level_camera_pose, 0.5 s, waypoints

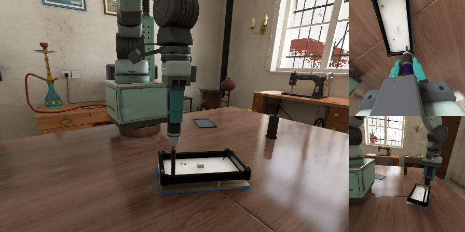R 2 113 419, 0 100 0, 19 0 -98, 32. Camera 307, 0 27 96, 100 -2 0
R500528355500600500519500402032

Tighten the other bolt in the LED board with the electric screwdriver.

R502519356500600500519500402022
